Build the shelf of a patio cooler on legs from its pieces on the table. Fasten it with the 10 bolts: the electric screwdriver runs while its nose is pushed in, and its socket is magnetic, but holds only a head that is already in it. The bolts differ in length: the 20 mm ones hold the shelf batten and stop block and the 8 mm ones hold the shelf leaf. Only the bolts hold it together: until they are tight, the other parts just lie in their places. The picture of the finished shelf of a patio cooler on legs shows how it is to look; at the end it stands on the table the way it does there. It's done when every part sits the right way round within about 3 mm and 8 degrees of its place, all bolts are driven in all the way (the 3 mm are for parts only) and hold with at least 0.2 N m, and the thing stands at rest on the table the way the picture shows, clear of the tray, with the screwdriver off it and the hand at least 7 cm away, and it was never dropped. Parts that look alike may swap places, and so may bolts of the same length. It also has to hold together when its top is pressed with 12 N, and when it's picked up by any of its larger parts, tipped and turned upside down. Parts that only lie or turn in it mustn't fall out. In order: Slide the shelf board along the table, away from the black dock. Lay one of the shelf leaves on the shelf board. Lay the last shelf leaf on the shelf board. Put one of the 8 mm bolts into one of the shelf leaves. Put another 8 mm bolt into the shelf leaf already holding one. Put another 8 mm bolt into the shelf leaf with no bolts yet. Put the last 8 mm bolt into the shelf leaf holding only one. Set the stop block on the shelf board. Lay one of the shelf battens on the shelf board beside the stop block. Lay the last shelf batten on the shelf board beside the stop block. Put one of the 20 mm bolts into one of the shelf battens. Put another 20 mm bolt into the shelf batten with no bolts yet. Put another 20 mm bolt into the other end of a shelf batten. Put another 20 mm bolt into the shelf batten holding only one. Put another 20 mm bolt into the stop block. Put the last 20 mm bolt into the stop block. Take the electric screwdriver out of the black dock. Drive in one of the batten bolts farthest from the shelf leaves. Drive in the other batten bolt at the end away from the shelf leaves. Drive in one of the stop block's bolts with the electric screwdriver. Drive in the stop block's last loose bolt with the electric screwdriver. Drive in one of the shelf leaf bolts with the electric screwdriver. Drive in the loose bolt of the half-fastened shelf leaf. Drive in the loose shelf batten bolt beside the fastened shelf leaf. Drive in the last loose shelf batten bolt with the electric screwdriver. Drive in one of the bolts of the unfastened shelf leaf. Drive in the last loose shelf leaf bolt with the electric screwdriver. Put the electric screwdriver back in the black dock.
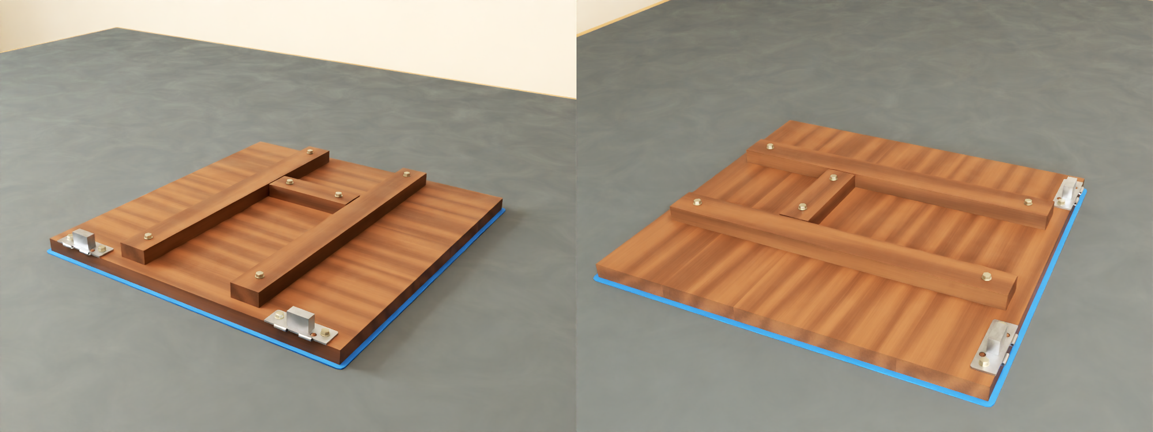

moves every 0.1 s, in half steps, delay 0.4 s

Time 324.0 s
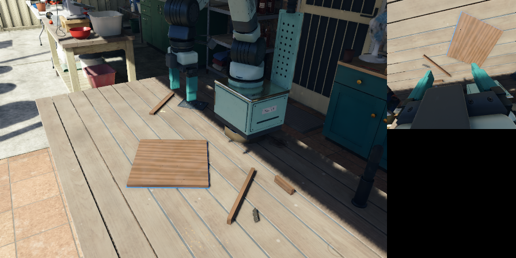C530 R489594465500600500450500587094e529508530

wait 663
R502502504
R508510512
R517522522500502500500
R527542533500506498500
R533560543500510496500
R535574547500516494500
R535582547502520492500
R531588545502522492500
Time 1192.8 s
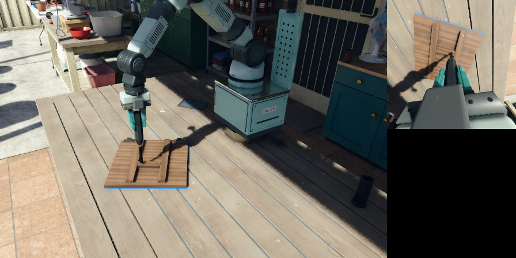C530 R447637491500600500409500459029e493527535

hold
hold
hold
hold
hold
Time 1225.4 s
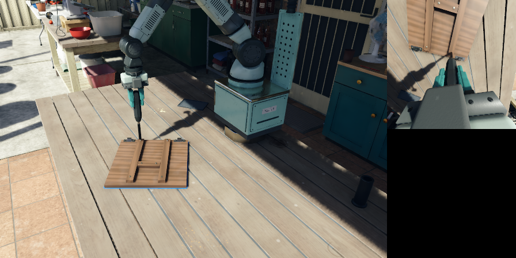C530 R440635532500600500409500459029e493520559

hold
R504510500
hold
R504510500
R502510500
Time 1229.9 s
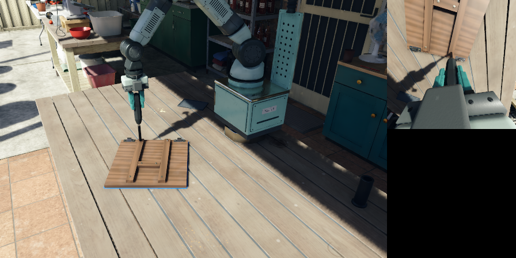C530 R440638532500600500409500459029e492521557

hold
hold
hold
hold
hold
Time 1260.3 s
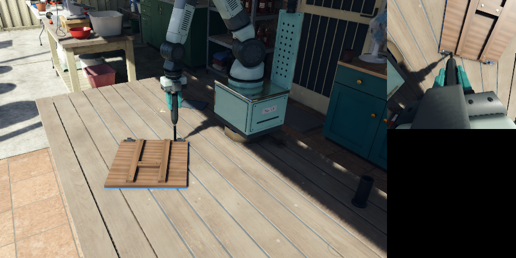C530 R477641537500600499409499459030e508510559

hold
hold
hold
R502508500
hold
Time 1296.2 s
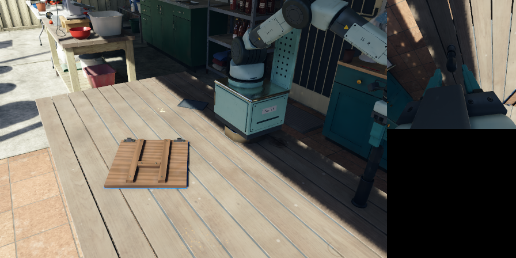C530 R636624444500600500408500460050e580537496

done
